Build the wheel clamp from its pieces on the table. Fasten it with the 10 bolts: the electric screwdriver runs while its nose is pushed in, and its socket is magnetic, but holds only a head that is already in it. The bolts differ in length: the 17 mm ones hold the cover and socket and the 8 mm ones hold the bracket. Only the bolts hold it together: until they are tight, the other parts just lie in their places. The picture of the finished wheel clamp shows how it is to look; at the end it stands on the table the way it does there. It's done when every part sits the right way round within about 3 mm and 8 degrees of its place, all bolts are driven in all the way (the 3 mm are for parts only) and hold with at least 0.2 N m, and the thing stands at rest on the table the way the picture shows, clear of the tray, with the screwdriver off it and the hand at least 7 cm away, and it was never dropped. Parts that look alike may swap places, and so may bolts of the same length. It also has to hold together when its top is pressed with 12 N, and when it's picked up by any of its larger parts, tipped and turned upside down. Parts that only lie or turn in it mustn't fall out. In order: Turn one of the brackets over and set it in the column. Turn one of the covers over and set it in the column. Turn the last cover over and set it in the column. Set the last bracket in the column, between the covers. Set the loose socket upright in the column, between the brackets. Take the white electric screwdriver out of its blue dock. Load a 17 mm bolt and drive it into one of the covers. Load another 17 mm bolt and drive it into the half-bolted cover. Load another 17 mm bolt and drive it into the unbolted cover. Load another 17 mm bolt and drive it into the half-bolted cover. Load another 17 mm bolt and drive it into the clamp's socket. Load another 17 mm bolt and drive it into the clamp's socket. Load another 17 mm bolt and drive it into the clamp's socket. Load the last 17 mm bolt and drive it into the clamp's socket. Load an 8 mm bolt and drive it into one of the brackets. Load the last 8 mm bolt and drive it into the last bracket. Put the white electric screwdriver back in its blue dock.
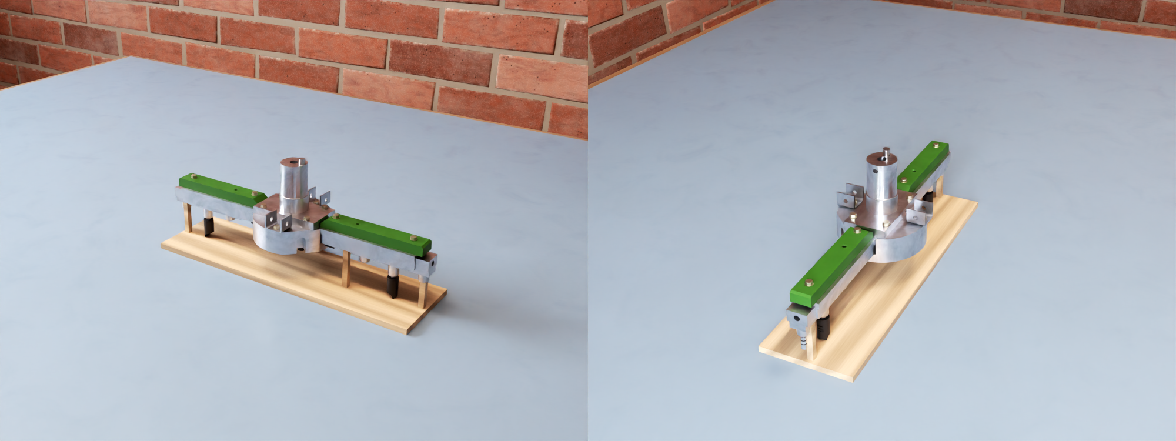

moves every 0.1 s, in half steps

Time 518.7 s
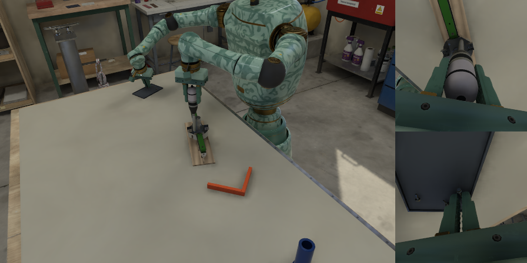C535 R422696643511593534405499531005e460615670 L489644501501600501406500534036e552602466

hold
hold
hold
hold
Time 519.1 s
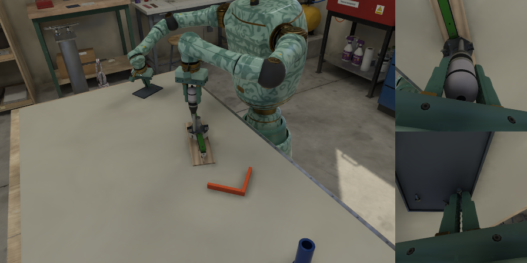C535 R422696643511593535405499531005e460615670 L489644501501600501406500534036e552602466

hold
hold
hold
hold
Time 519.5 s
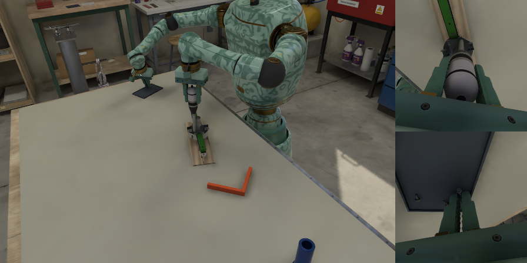C535 R422696643511593535405499531005e460615670 L489644501501600501406500534036e552602466

hold
hold
hold
hold
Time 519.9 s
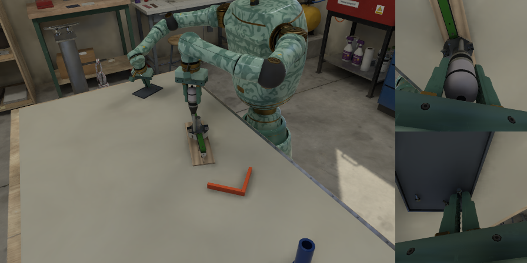C535 R422696643511593535405499531005e460615670 L489644501501600501406500534036e552602466

hold
hold
hold
hold
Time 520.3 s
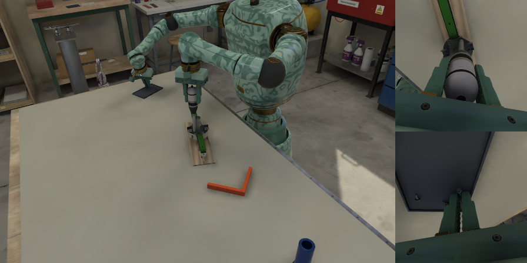C535 R422696643511593535405499531005e460615670 L489644501501600501406500534036e552602466

hold
hold
hold
hold
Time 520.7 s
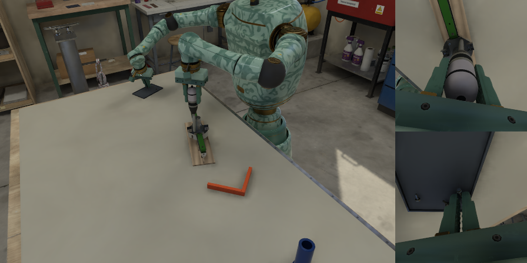C535 R422696643511593535405499531005e460615670 L489644501501600501406500534036e552602466

R500504498500498500495
hold
R500504500498500500500
hold
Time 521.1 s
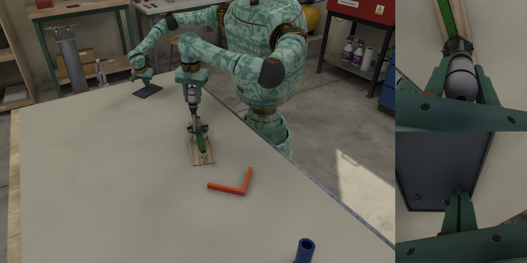C535 R422696643511593534405500531002e460615670 L489644501501600501406500534036e552602466

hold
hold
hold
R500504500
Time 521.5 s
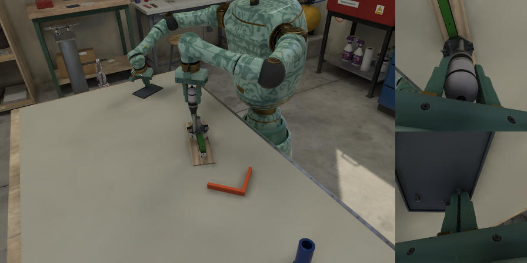C535 R422696643511593534405500531002e460615671 L489644501501600501406500534036e552602466

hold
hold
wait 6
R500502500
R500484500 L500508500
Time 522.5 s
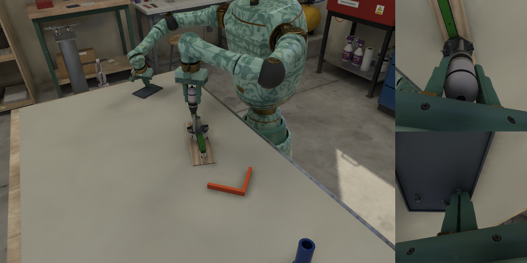C535 R422696643511593534405500531002e460615671 L489644501501600501406500534036e552602466

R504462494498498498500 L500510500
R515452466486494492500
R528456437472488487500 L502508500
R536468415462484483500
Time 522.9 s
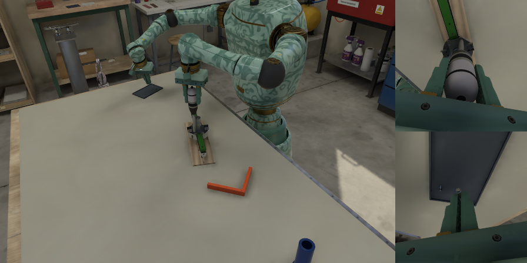C535 R426687633515597521403509524002e460611673 L489645501501600501406500534036e552603466

R543478403457482481500
R545484397453482481500
R545482397450480485500
R545482397448480487500
